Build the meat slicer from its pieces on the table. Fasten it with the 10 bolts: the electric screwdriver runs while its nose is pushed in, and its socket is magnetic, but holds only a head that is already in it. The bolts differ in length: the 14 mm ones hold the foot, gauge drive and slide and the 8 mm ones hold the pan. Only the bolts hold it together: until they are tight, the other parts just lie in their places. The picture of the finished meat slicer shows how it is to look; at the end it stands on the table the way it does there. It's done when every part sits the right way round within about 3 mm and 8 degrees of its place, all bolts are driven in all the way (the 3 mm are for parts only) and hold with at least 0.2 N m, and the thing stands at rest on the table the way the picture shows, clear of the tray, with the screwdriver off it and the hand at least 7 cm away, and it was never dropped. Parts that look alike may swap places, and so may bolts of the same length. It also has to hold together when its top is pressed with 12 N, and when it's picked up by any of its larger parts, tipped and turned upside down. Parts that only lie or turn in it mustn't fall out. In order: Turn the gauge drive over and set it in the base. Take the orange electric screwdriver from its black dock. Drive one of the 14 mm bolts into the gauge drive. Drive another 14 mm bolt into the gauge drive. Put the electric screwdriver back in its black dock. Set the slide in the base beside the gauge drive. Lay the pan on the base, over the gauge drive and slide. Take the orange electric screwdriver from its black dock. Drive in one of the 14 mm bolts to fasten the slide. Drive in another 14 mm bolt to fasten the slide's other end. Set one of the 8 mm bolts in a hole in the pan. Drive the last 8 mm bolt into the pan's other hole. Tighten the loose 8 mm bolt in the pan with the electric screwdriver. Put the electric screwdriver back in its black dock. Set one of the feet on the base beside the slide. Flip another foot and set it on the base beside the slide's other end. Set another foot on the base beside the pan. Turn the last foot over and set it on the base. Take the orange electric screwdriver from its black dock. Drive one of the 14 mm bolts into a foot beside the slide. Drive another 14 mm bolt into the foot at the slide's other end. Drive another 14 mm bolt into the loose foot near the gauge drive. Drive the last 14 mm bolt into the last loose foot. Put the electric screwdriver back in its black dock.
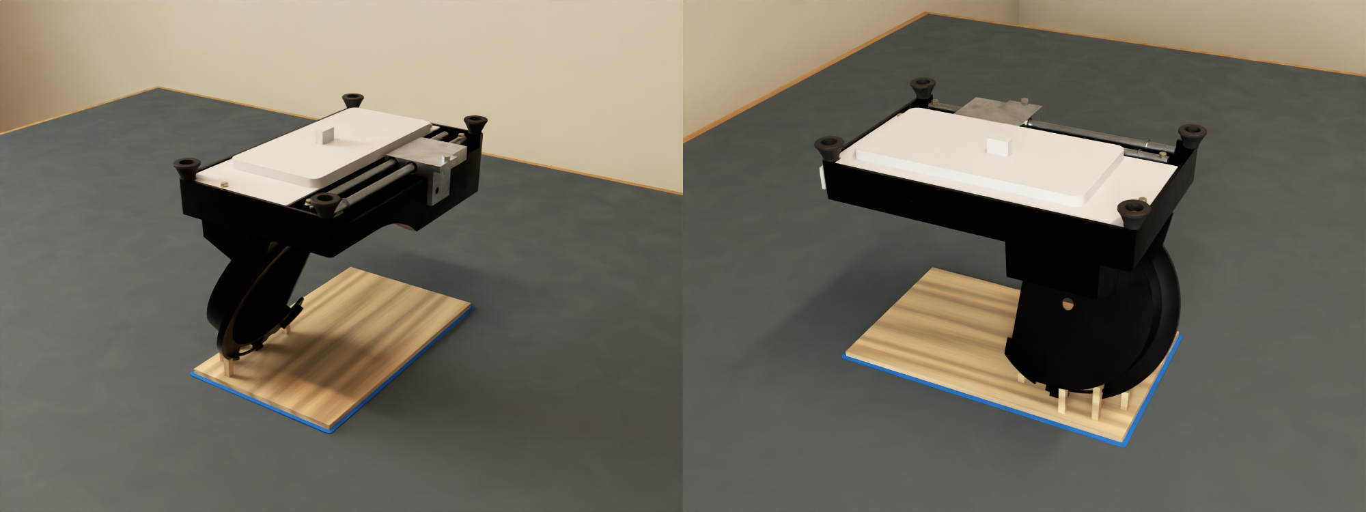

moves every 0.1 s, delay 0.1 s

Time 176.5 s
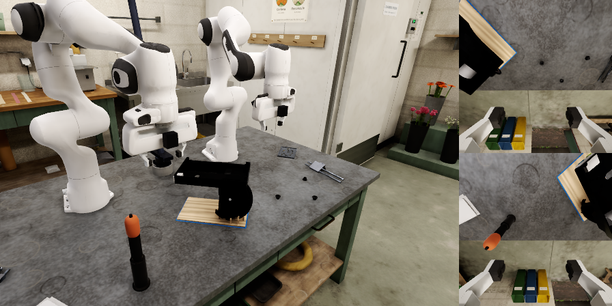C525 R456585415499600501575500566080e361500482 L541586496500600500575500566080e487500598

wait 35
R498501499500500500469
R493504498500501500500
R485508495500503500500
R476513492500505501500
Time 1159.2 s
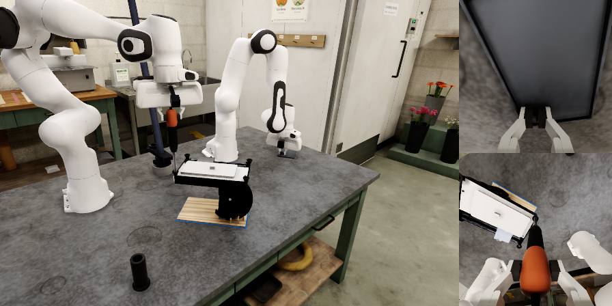C525 R453568456501600497407500464034e335503479 L577664608499600500586501449006e538513604

hold
R499503500
hold
hold
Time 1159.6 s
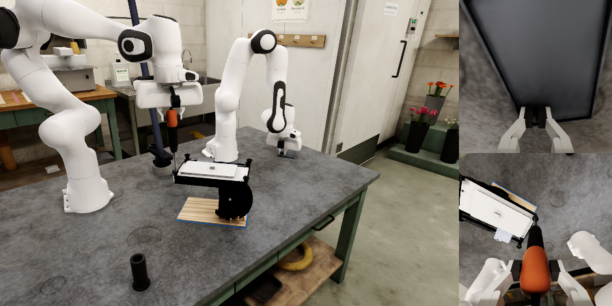C525 R453568456501600497407500464034e335504479 L577664608499600500586501449006e538513604

R500504499
hold
hold
hold
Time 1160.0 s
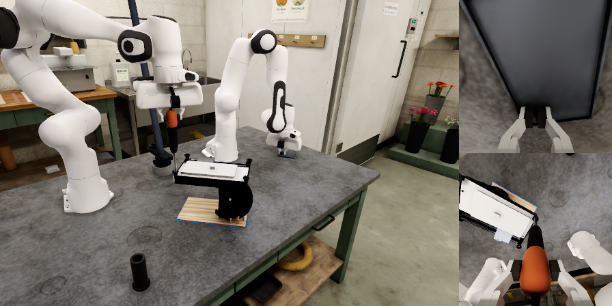C525 R453568455501600498407500464034e335503479 L577664608499600500586501449006e538513604

hold
R500503501
hold
hold
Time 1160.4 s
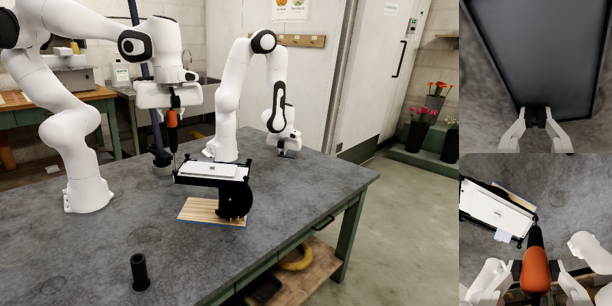C525 R453568456501600497407500464034e335503479 L577664608499600500586501449006e538513604

hold
R500504500
hold
hold
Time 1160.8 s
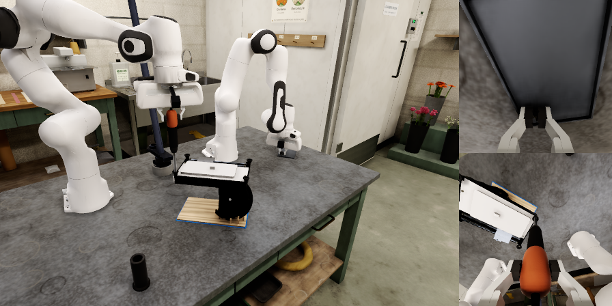C525 R453568456501600497407500464034e335503479 L577664608499600500586501449006e538513604

hold
hold
hold
hold
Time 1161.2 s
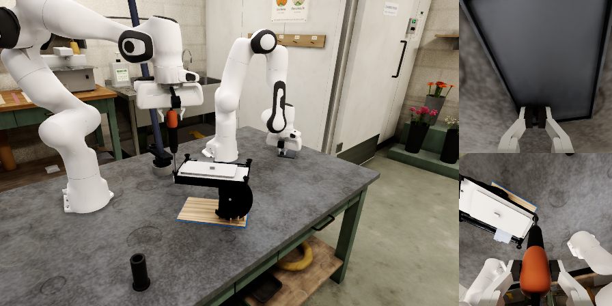C525 R453568456501600497407500464034e335503479 L577664608499600500586501449006e538513604

hold
hold
hold
hold
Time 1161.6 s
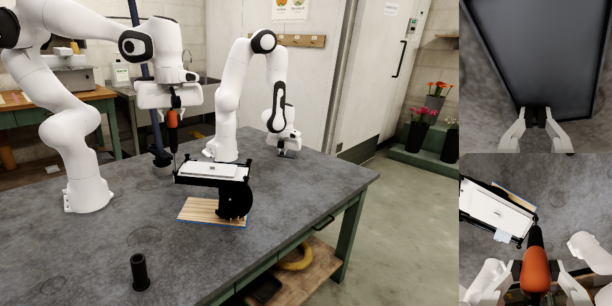C525 R453569456501600497407500463034e335503479 L577664608499600500586501449006e538513604

R499503500500500500500
hold
R499504500
hold
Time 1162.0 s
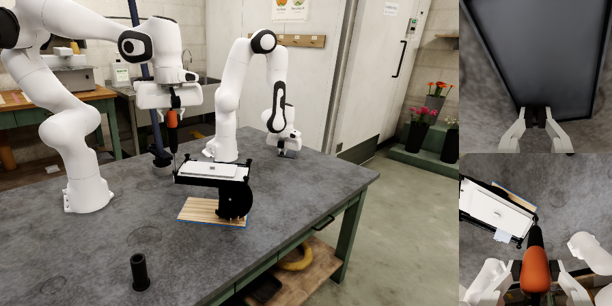C525 R453569456501600497407500463034e335503479 L577664608499600500586501449006e538513604

hold
R500504500
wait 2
R499503500
hold
R499501500
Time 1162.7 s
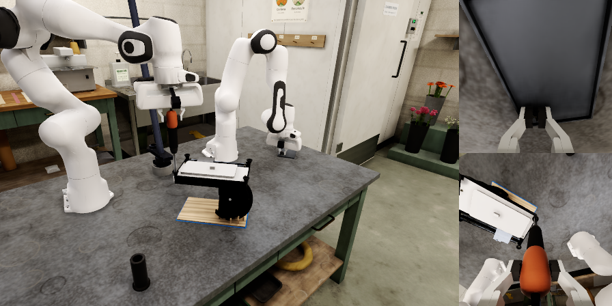C525 R453569456501600497407500463034e335503479 L577664608499600500586501449006e538513604

R499500500
R499499500
hold
R499500499
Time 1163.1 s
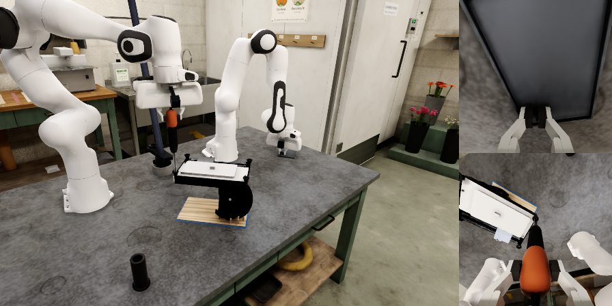C525 R453568456502600497407500463034e334504479 L577664608499600500586501449006e538513604

hold
hold
hold
hold
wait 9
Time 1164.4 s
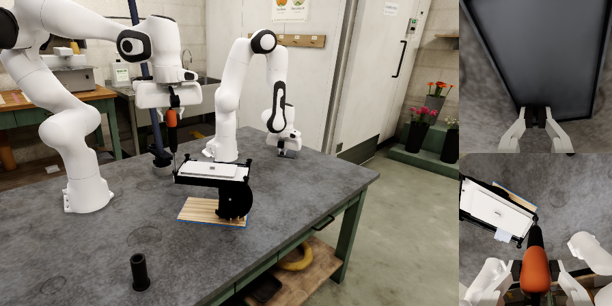C525 R453568456502600497407501463034e334504479 L577664608499600500586501449006e538513604

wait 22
L500499500
L499497500
L501494501
L504493502
L506496502
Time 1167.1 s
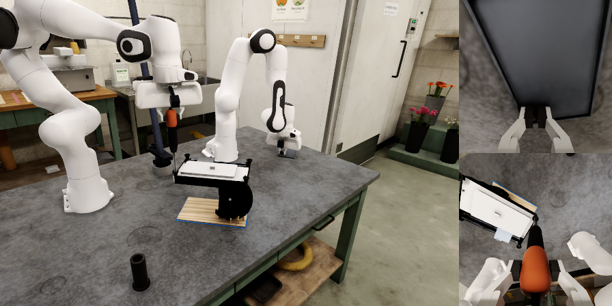C525 R453568456502600497407501463034e334504479 L577662608499600500586501449006e535511603

L505501502
L503504501
L502504501
L501504500
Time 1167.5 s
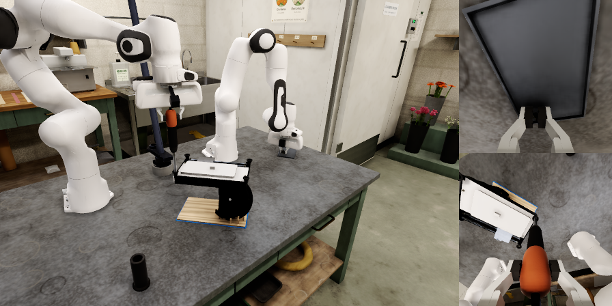C525 R453568456502600497407501463034e334504479 L579662609499600500586501448006e537512604

L500503500500500500515
L500502500500500500506
hold
L500500500
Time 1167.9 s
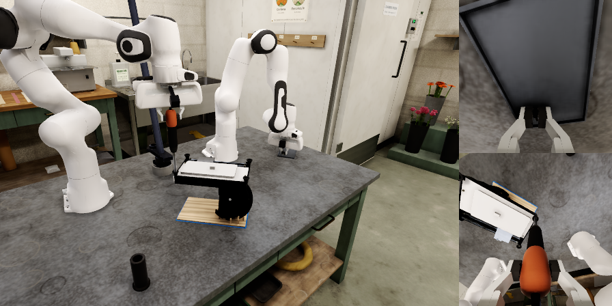C525 R453568456502600497407501463034e334504479 L579664609499600500586501448012e538513604

hold
L500500499
L499500498
L498500495
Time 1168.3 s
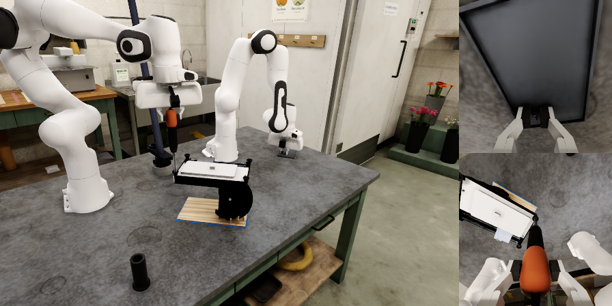C525 R453568456502600497407501463034e334504479 L579664609499600500586501449012e538513604

L498500494
L498500493
L497500493501500500500
L497500494
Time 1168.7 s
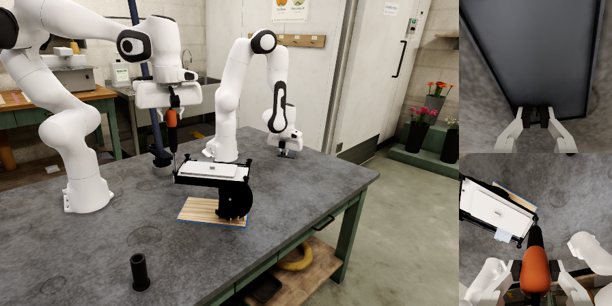C525 R453568456502600497407501463034e334504479 L578664606499600500586501449012e538513602

hold
L499500499
hold
hold
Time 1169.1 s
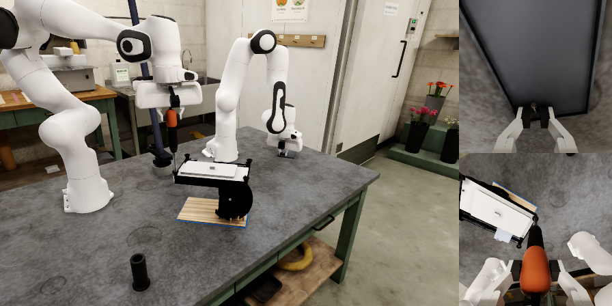C525 R453568456502600497407501463034e334504479 L577664605499600501586501449012e538512601

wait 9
L500500499
hold
L499501499
L498501499
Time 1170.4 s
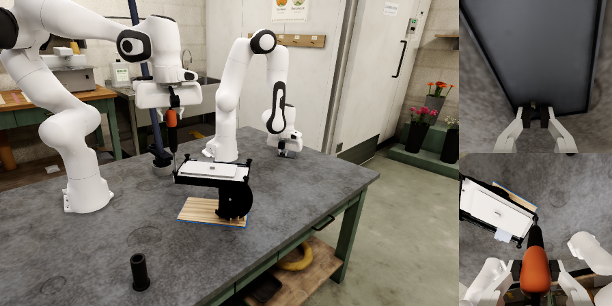C525 R453568456502600497407501463034e334504479 L577664605499600501586501449012e538513601

hold
hold
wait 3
L500500500500500500488
hold
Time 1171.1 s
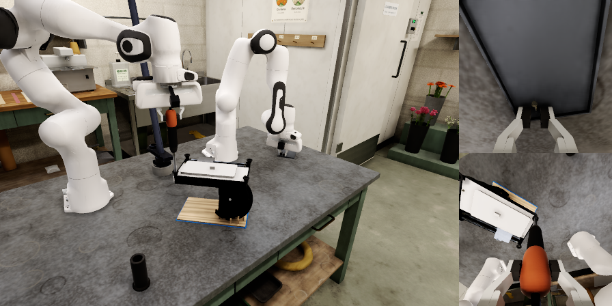C525 R453568456502600497407501463034e334504479 L577664604499600501586501449012e538513601

hold
hold
hold
hold
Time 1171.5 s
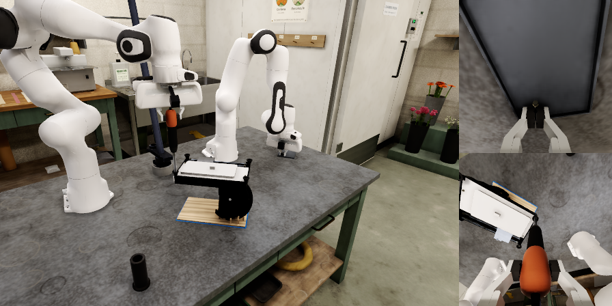C525 R453568456502600497407501463034e334504479 L577664604499600501586501449002e538513601

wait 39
R500499500 L500498500
R500497500 L500494500
R502490501 L500489498500499500500
R505481501 L499484496500497501500
R515476503 L497483492499491503500
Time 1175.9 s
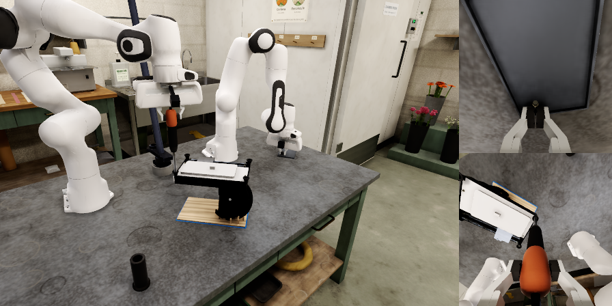C525 R453566456501600497407500464034e335503479 L576661604499600501586501450002e533509600

R525477506499501500500 L495485487499485506500
R535480511 L493490482498480509500
R542483514499500500500 L493493479498477510500
R545487516499500500500 L493495478498476511500
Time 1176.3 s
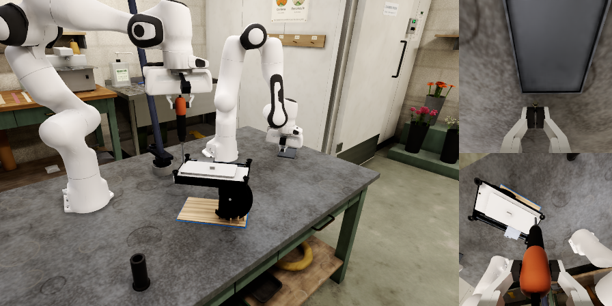C525 R465557458500600496407499464034e349501478 L574655598490599498596509472002e525506597

R545491517498500499500 L494494477499476511500
R545494519 L493494477499476511500
R544497521499500499500 L493494477499475511500
R543499523 L494494477499475512500
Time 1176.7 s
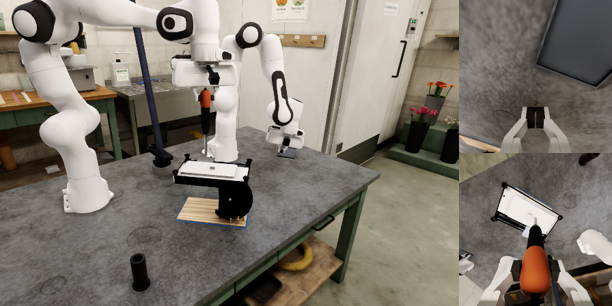C525 R484553465500600494406498465034e367500479 L570653589476597491597524508002e522505595

R543501524 L494494477499476512500
R542502525 L493494477500476513500
R541503527 L493494478500477513500
R539505529 L493494477500477513500
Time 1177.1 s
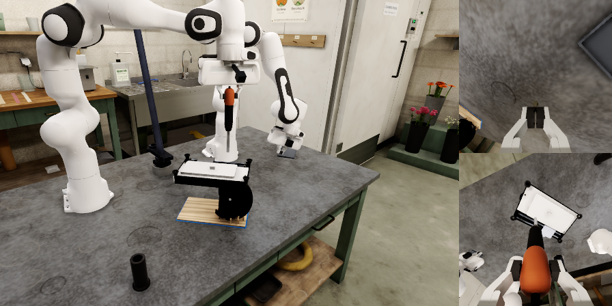C525 R503554474500600494406498465034e385504480 L567650579464592482582540542002e521505593

R538510529 L493494476500476514500
R536513530500499499500 L492494476500477515500
R535515531 L493494476500477515500
R532515534501499499500 L494494476500478515500
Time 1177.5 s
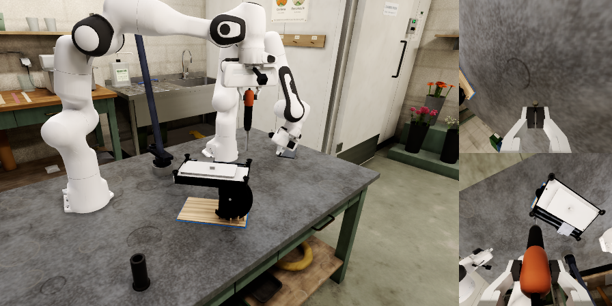C525 R519558486501600494407498464034e402512482 L563648570455584469553553566002e522505592

R529517536 L494495476500478516500
R526520535501500500500 L493495475500479517500
R525522534501500500500 L492494475501479517500
R523523532502499500500 L492493476501479518500
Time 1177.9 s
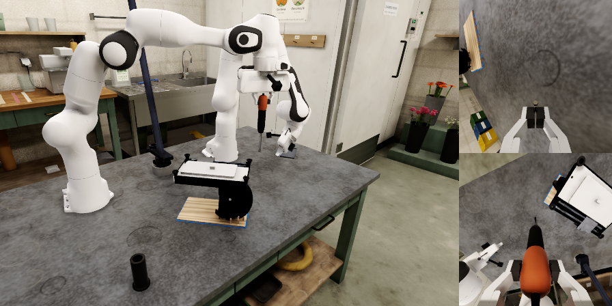C525 R532566500500600495407499464034e415523486 L560645560449573456516559579002e524506591

R519522530 L493493476500480519500
R514518524 L494494476500481519500
R510512518501500499500 L494495476500482519500
R506505510 L494495477499482519500
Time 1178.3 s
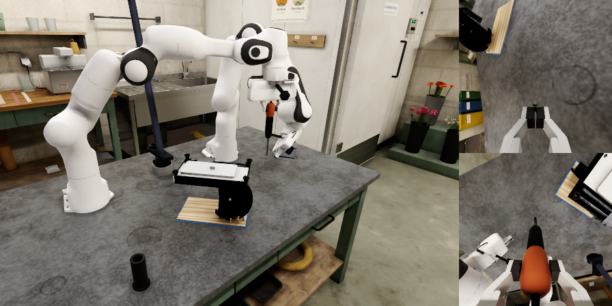C525 R540575511500600496407499463034e423533490 L556643550445561442476555580002e527507589

L494494477499482520500
L493493476499483522500
L492492475499484523500
L492492474499485523500
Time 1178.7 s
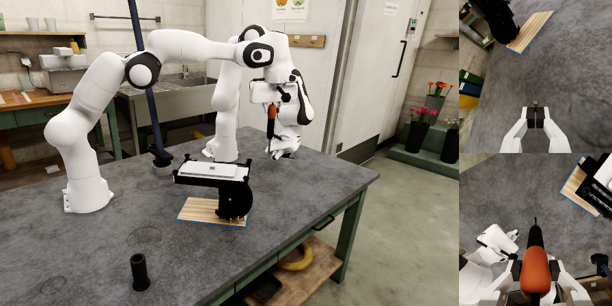C525 R541576513501600497407500463034e424533490 L553640540445544429442541570002e530509588

L493492474498486522500
L494493474498487522500
L493493473497488523500
L491493473497490520500
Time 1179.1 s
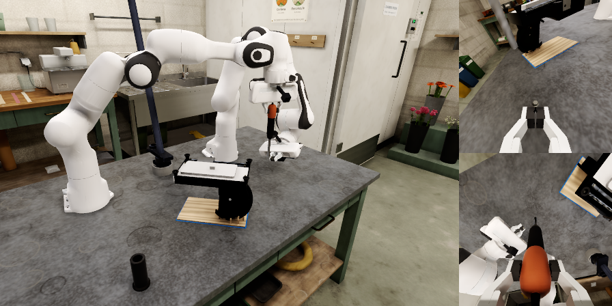C525 R541576513501600497407500463034e424533490 L549636528449527418419517556002e534511585

L490495474498492516500
L490497475499495509500
L490498478499498504500
L492499484
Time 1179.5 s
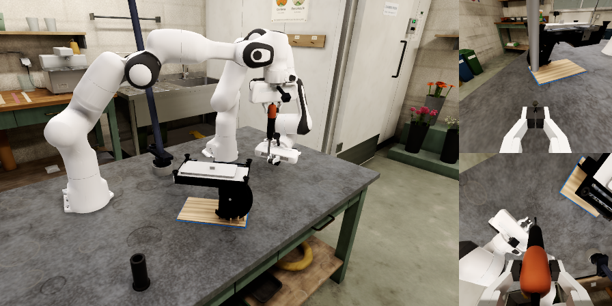C525 R541576513501600497407500463034e424533490 L544634518453515413412501548002e535513582

L495500490
L497500495
hold
hold
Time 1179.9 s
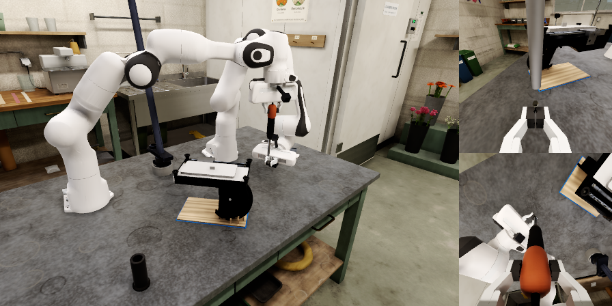C525 R541576513501600497407500463034e424533490 L542634514453515413412501548002e534513581

hold
hold
L500500500
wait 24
R500501500
R500504500
R501508501
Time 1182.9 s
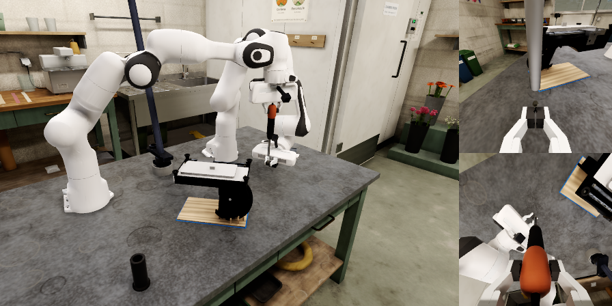C525 R541577513501600497407500463034e424533490 L542634514453515413412501548002e534513581

R501510501e499500504
R501510501
R500506501 L500499500
R500502501
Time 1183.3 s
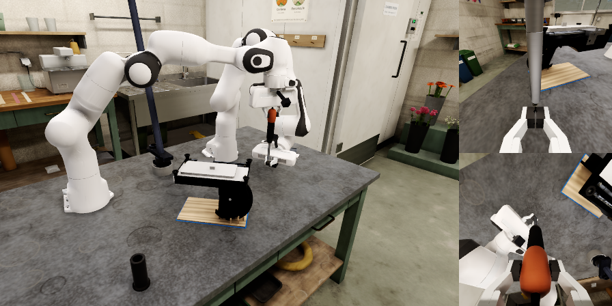C525 R542581513501600497407500463034e424533491 L542634514453515413412501548002e534512581

R500501501
R500501500
R501502499
L500500500
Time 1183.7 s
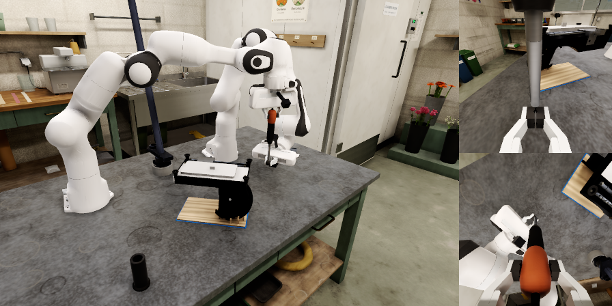C525 R542582513501600497407500463034e424533491 L542634514453515413412501548002e534512581

R500501501
hold
R498500501
R499500499
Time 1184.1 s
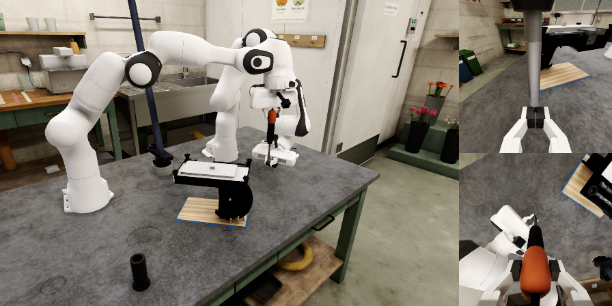C525 R542582514502600497407500463034e424533491 L542634514453515413412501548002e534513581

hold
R501501499
R502501500
hold
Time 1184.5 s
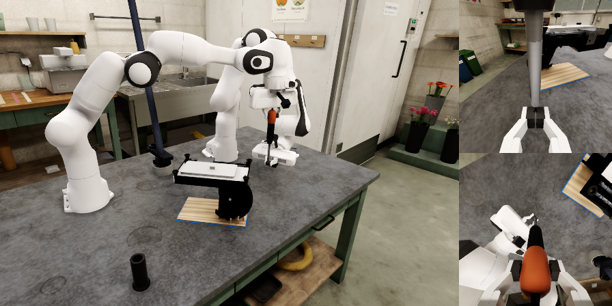C525 R542582513501600497407500463034e424534491 L542634514453515413412501548002e534512581

R500501501
hold
hold
hold
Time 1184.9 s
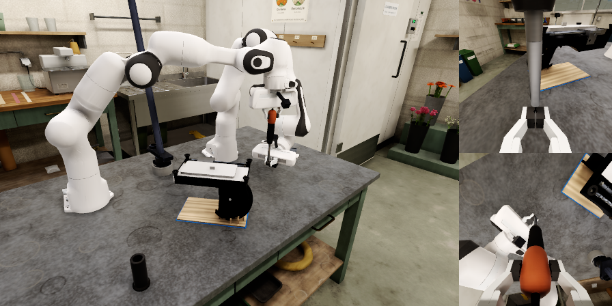C525 R542582514501600497407500463034e424534491 L542634514453515413412501548002e534513581

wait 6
R500501500500501500500
R500500500500506500500
R499499500500511500500
R500499501500513500500
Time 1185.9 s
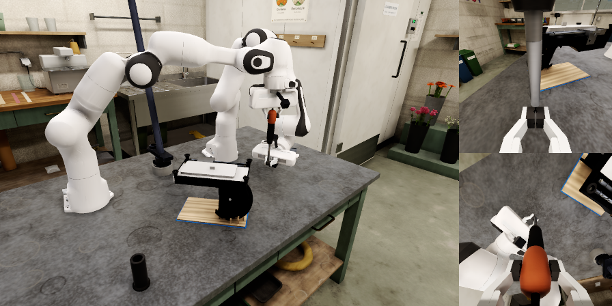C525 R542582514501600497404500472034e424534492 L542634514453515413412501548002e534513581

R500499501500513500500
R500500501500513500500
R500500500500513500500
R500500499500513500500
